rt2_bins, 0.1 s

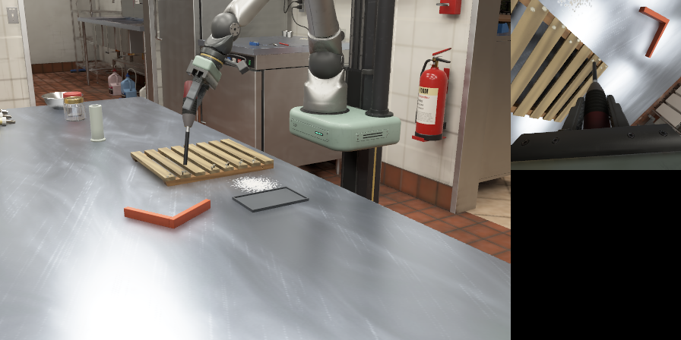R 609 212 176, 51 9 -86, 57 71 41, 35. Base. Camera 1147 1540 455, -46 -84 -30, -88 48 0

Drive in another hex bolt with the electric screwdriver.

0 135 137 132 116 136 128 196 128 128 128
